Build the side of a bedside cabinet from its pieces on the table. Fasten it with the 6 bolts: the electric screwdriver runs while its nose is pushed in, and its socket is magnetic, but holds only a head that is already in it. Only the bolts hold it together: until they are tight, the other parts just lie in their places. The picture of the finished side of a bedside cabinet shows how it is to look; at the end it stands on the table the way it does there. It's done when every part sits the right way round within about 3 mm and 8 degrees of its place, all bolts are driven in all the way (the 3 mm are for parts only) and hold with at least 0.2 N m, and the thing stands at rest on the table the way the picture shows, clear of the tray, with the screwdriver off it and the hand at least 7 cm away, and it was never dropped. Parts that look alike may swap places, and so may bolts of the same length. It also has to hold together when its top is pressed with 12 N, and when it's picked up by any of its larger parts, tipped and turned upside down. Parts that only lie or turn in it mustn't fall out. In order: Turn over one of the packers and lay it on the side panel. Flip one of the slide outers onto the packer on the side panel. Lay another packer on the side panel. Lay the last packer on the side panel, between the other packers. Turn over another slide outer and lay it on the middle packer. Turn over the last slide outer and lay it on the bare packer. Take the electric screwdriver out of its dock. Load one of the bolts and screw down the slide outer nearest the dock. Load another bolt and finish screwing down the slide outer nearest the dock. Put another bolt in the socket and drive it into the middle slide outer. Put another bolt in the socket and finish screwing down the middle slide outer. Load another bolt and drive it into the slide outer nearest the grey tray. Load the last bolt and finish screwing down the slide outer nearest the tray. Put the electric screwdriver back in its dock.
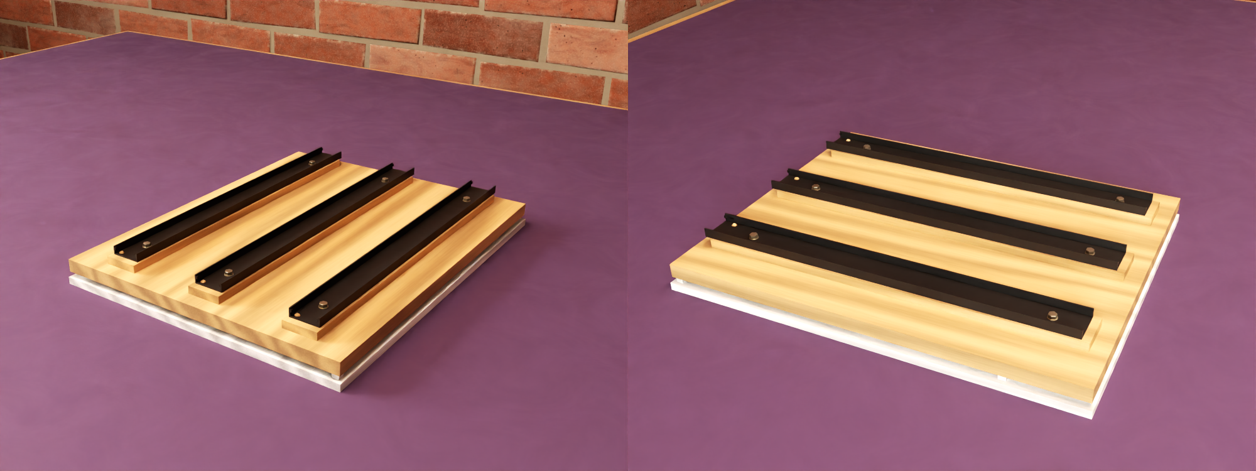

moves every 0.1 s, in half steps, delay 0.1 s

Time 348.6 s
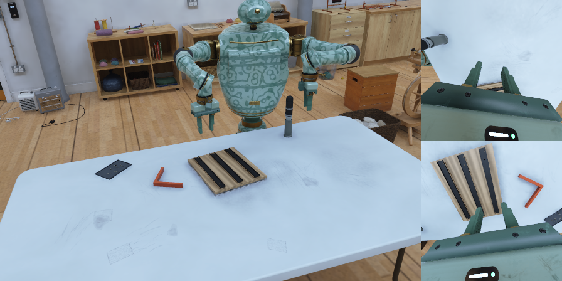C527 R486667593497600500410498457041e464604661 L601660626500600500501500400043e658612671

B501498500
B502493500
B503487500
R496500501 B505480500
B507474500
B509468500
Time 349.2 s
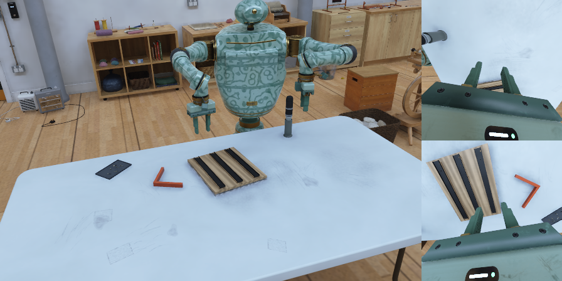C527 R481667591497600500410497457041e458604659 L596660624500600500501500400043e653612670

B510462500
B512456500
B513450500
B514446501
B516442501
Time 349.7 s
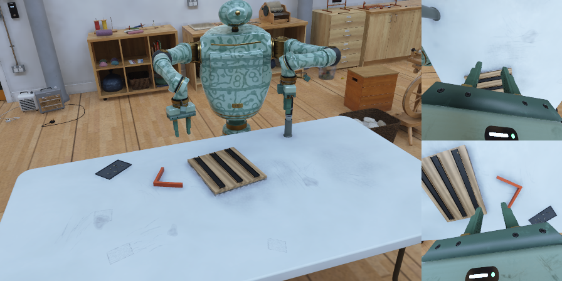C527 R459667585497600500410497457041e436604653 L574660618500600500501500400043e631612664

B517438500
B517435500
B517433500
L500498503 B518431500
B519430500
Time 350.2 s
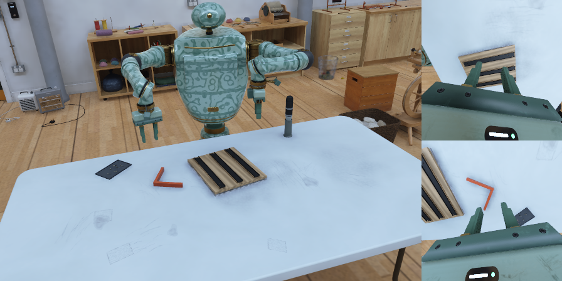C527 R425667576497600500410498457041e403604644 L540660609500600500501500400043e597612655

B519430500
B519430500
B518431500
B518433500
B517435500
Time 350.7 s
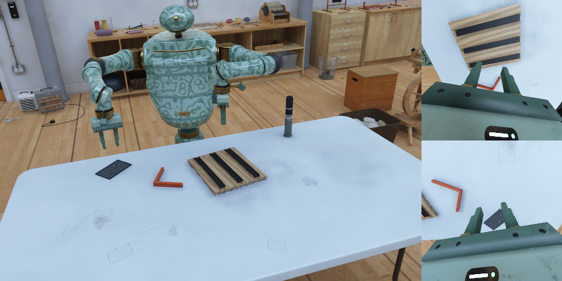C527 R387667565497600500410498457041e365604634 L503660599500600500501500400043e559612644

B517437500
B516441500
B515445500
B513449501
B512454501
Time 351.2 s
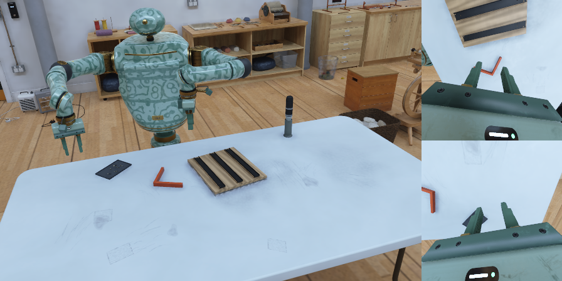C527 R354667556497600500410498457041e332604624 L469660590500600500501500400043e526612635

B511460500
B509466500
B507472500
B506478500
B504485500
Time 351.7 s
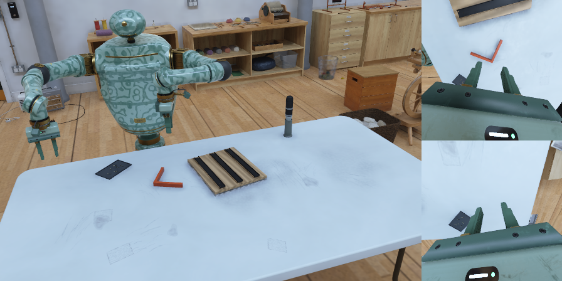C527 R333667551497600500410498457041e311604619 L449660584500600500501500400043e506612630

B502492500
hold
hold
hold
hold
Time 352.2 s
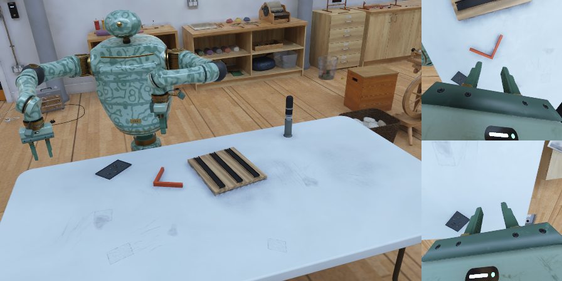C527 R329667550497600500410498457041e307604618 L445660583500600500501500400043e501612629

hold
hold
hold
hold
hold
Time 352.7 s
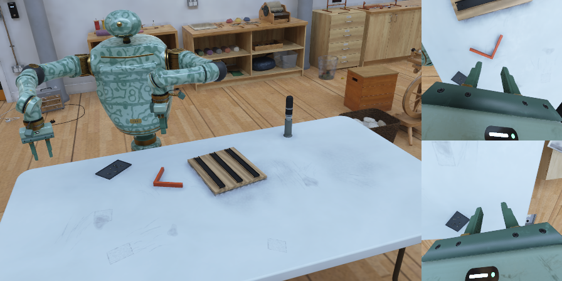C527 R329667550497600500410498457041e307604618 L445660583500600500501500400043e502612629

hold
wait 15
L502498503500500500525
L515496507500504500500
L532494511500508500500
L555494520503514500500
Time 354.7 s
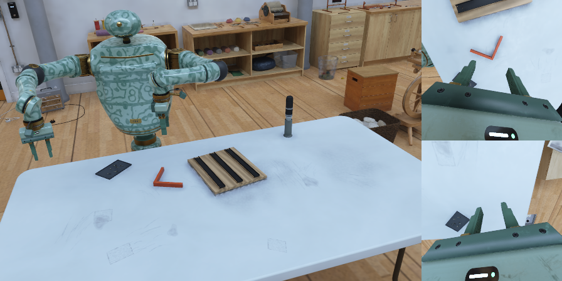C527 R329667550497600500410498457041e307604618 L447660584500600500499500400068e503612629

L577494529504522499500
L590492535504526499500
L595492538504526499500
L597494537504526499500
L595496538504526499500
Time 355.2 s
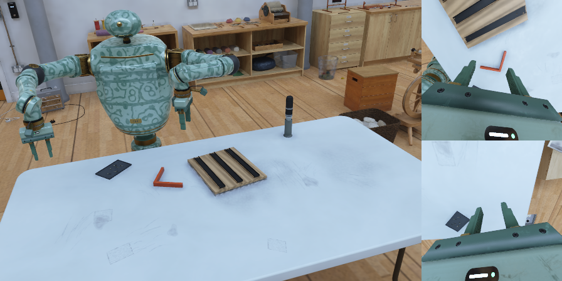C527 R329667550497600500410498457041e307604618 L469658592501600503478503403068e516610643

L596496540504526499500
L598496542504528499500
L595496546504528499500
L595498548504528499500
L595496548504528499500
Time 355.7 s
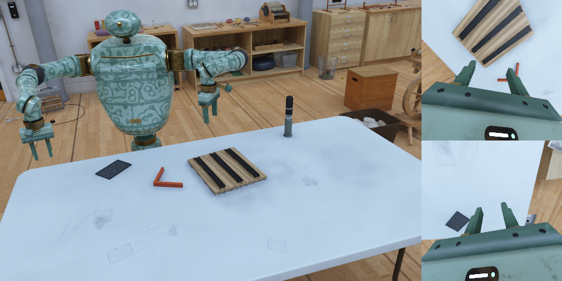C527 R329667550497600500410498457041e307604618 L495657604502600506454506412068e527609662

L593496549504528499500
L593498549506528498500
L593496549507528500500
L588498553506530501500
L586500560506530501500
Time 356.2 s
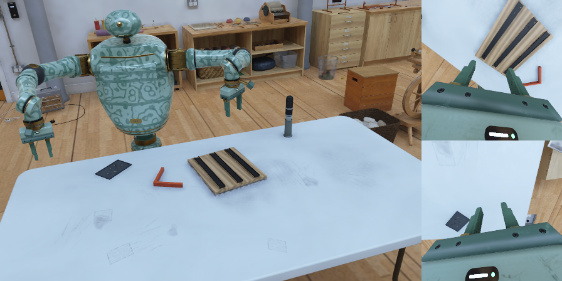C527 R329667550497600500410498457041e307604618 L521657617503599510432509428068e532612680

L584502561506528501500
L584504561506528501500
L582504562506530501500
L582504565506530501500
L583504569507530503500
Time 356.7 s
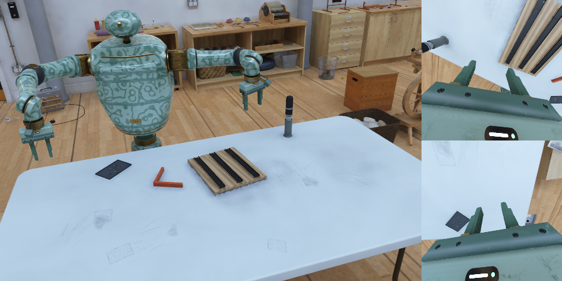C527 R329667550497600500410498457041e307604618 L543658634504599514414510450068e533616696

L584504571507530503500e494482543
L581504570506530501500
L578504573506530501500e494476536
L574506575507530503500
L572506574507530503500
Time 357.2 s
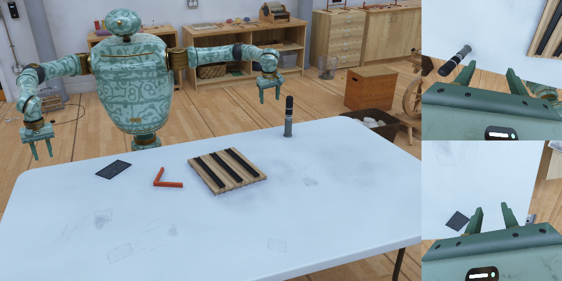C527 R329667550497600500410498457041e308604618 L565659653505598518403510477068e531612707

L570508578505530504500
L568508579505530504500
L568510579507530503500
L564512577508528504500e496500508
L560512575506528505500
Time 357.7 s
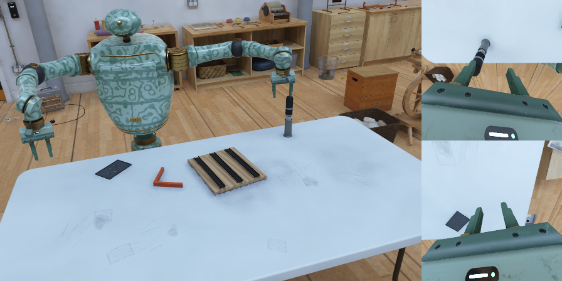C527 R329667550497600500410498457041e307603618 L583662675507597522400506506068e530608714

L555510571505526504500
L540504557504520502500
L525502539503512500500
L513502518503506500500
L503500505
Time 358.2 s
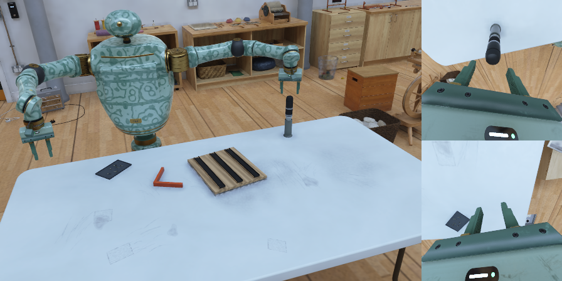C527 R329667550497600500410498457041e307604618 L594664690507597525403501524068e529608714

hold
hold
hold
L500500500
hold
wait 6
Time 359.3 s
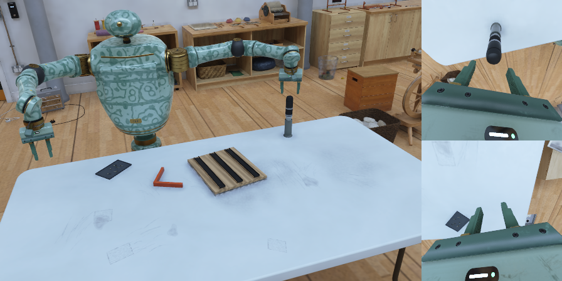C527 R329667550497600500410498457041e307604618 L594664690507596525403501524068e529608714

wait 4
L500506500
L500514500
L499530498498500501500
L498550497e502526499
L498562497
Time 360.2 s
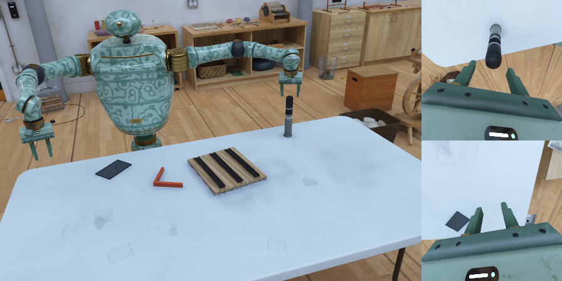C527 R329667550497600500410498457041e307604618 L594669689507597525403501524068e530609714

L499568498
L501562502
L501552502
L500536500
L500520500
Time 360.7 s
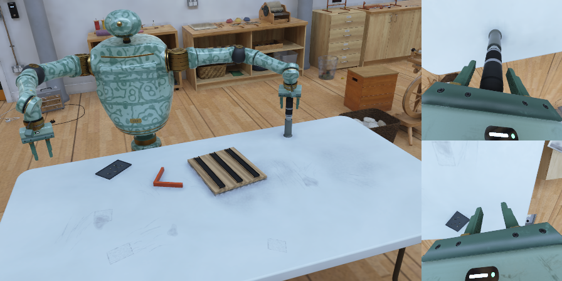C527 R329667550497600500410498457041e307604618 L594686689507597525403501524068e530616711

L500508500
hold
L498500501
L500500503500500500460
L501498502500500500460
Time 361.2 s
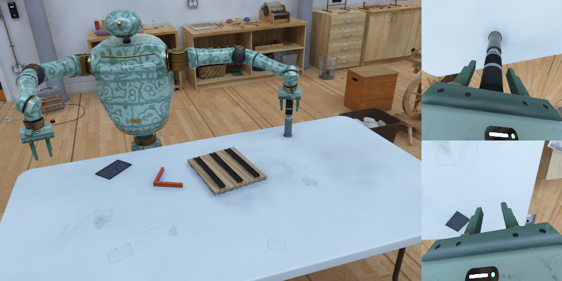C527 R329667550497600500410498457041e307604618 L594688689507597525403501524065e531617711

L500498500500500500460
L500500500499500498490
L500498500499500498490
L502498499500500500490
hold
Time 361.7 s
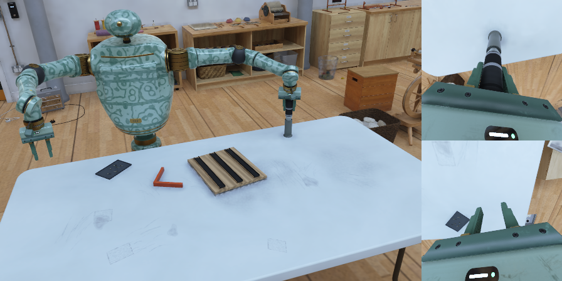C527 R329667550497600500410498457041e307604618 L594688689507597525403501524037e530617711

hold
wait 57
R500500500500500500468
R506502508500496500500 L501492502
R512508521500490500500 L501482502
R525516539500482500500 L501462502e498496511
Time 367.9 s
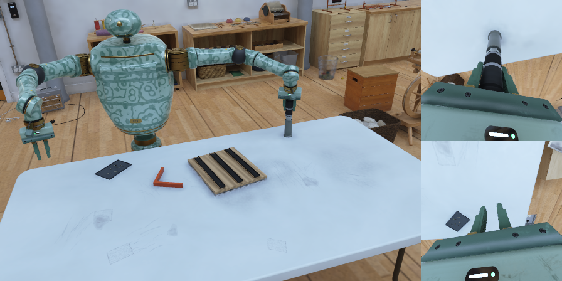C527 R330667550497600500410498456008e307604618 L594687689506597525403500524037e531617711

R538526561500474500500 L501440502
R550534575502468499500 L500426500
R557540577502464499500 L500420500500500500500
R558542576502462499500 L495416496
R557546577502464499500 L489416495
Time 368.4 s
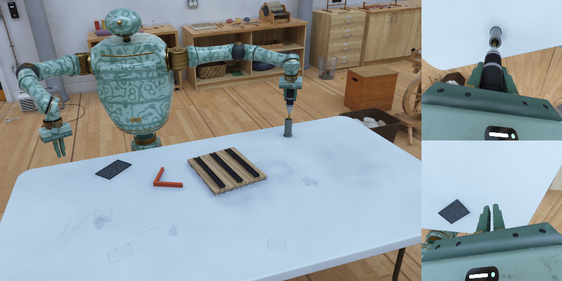C527 R341675566497600499425497434007e299604621 L595672689507597524403501524037e530612713

R554548577502464499500 L471430486501500504500
R551550576502464499500 L449452472500500507500e494482509
R552552574500466497500 L429470457501500509500
R552556574502468499500 L413482449502500510500
R551558572502466499500 L403490446502500513500
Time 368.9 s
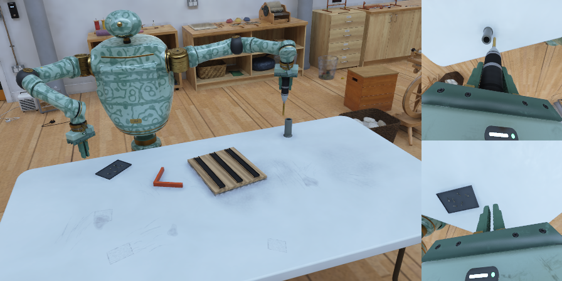C527 R356689586498600499451498413007e298610621 L585656683503597525403497524037e528605716

R551564572502466499500 L404498443500500514500e502502499
R550564568500470497500 L404500440500500514500
R544566562500472497500 L403498441500500514500
R532564549502476499500 L402498444503500515500
R521558534500484500500 L405500445503498515500
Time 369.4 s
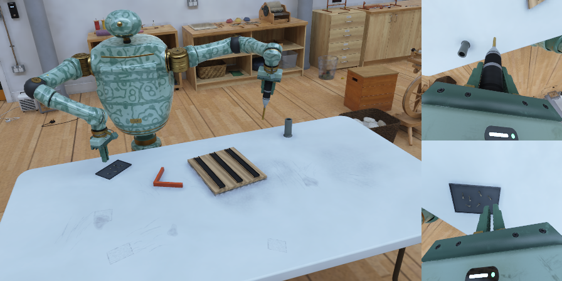C527 R370706604499600499478499402007e307620617 L559655667493596526404486525037e528604716

R512544521499492498500 L407504443500498514500
R504530509 L405504442500500514500
R500516503 L404504440500500514500
R499504498500500500500 L404506440500500514500
R500500500 L405506442500500514500
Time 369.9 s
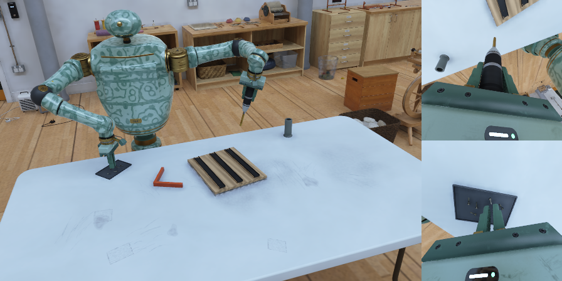C527 R373717609499600499486499401007e311627617 L534656652481594527406474524037e531607707

L407506443499500513500
L404508443499500513500
R498498501 L404512440500500514500
L404514440500498514500
L404514443500498514500
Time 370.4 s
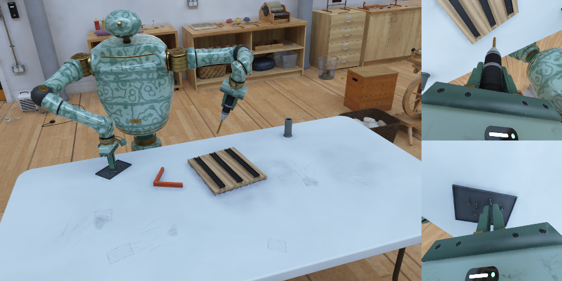C527 R373717609499600499486499401007e311627617 L509659636470591528410463524037e533612692

L403514446500500514500
L402512447499500513500
L403514446499498513500
L405520445500498514500e480516426
L408520445500500514500
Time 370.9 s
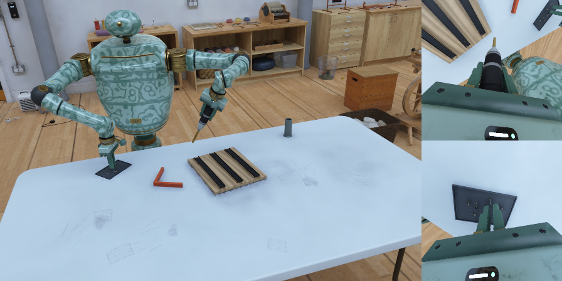C527 R373717609499600499486499401007e311627617 L484664621460587528415453524037e531617673

L412518447499500513500
L427514456500498510500
L451508468499498508500
L474502484
L489500495
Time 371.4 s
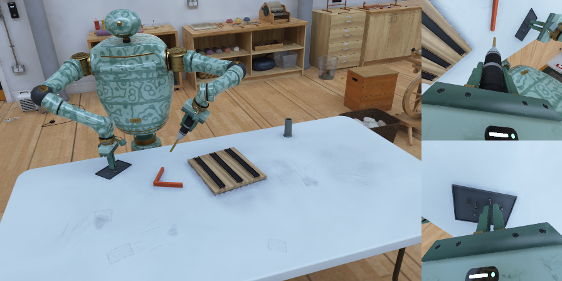C527 R373717609499600499486499401007e311627617 L464669608451583528420445523037e524623657

hold
hold
L498496501
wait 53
R498500501500500500505
R498508501
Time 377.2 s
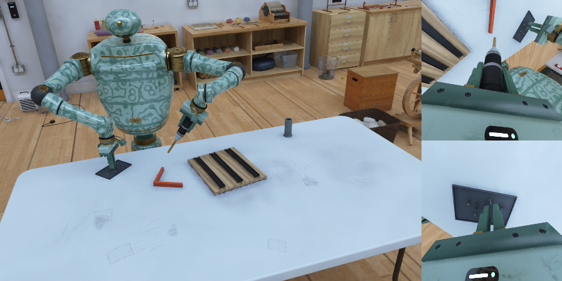C527 R373717609499600499486499401007e311627617 L462669607451583527420445523037e524623656

R500518503500502500497
R501522502500504500500
R501524502
R501520502
R498514501
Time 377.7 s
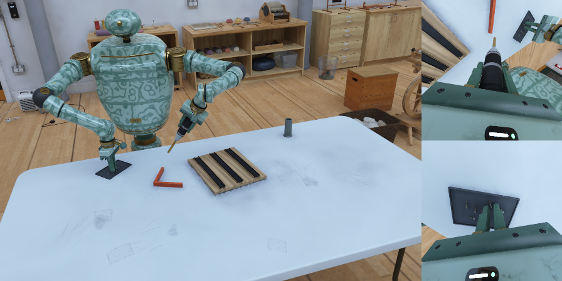C527 R373722609499600500484499401010e312630617 L462669607451583527420445523037e524623656

R498506501
hold
R501500502500500500490
hold
hold
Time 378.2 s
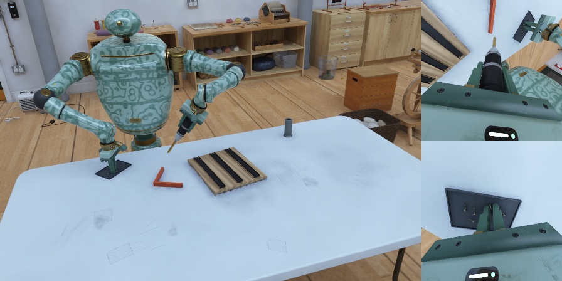C527 R373724609499600499484499401002e313631617 L462669607451583527420445523037e524623656

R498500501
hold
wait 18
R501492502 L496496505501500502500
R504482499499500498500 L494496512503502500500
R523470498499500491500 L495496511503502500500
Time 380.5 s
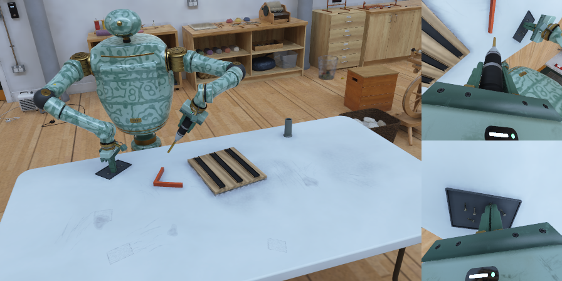C527 R373723609499600500485499401001e312631617 L462669608450582528420444523037e524623656

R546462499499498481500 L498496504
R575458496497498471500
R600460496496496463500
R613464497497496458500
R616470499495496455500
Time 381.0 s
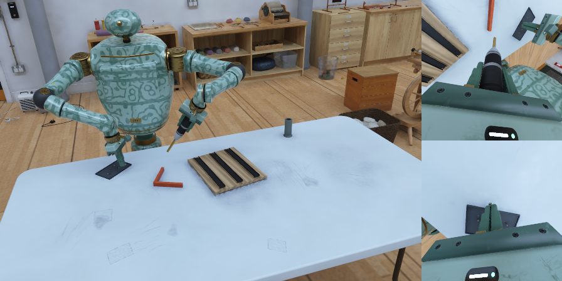C527 R389714608518598498486500401002e313631617 L462669609451582529420444523037e524623656

R619474499494496453500
R621478498494496453500
R616482499492496454500
R610486501493498456500e536558514
R589490501495498465500 Le502494499
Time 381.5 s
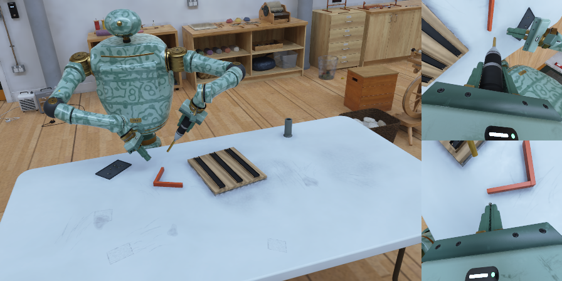C527 R421708608556583495491501400001e321644620 L462669609451582529420444523037e524623656

R560492499494498475500
R532494500497500485500
hold
hold
hold
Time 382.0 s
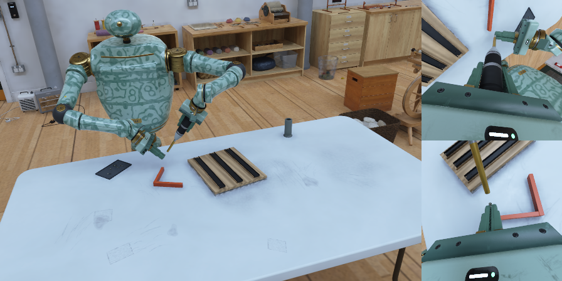C527 R435706607571570494491500400001e326651622 L462669609451582529421444523037e524622656

hold
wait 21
L495504503
L487512506
L486512505
L490508502
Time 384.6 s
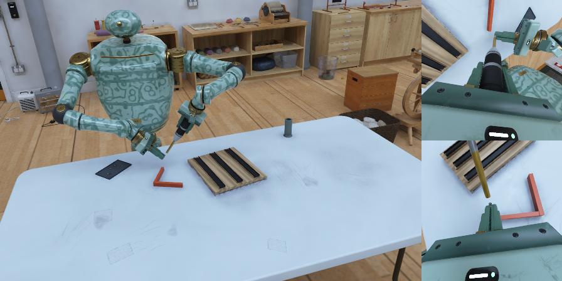C527 R435706607571570494491500400001e326651622 L460671609451582529420444523037e524623655

R498496501 L494504502
hold
hold
hold
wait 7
L498498501504492499500
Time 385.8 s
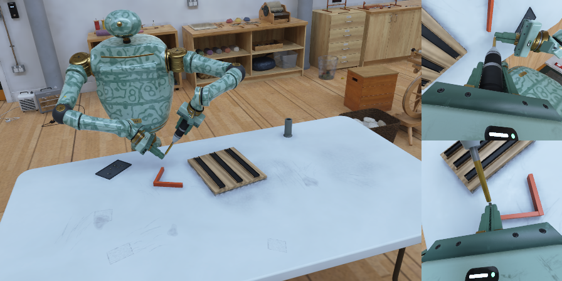C527 R435706607571570494491500400001e326651622 L459673609451582529421444523037e523624655

L496500501514480500500
L493500500520472501500
L493500500522470499500
L494500502520468498500
L497500502520468498500
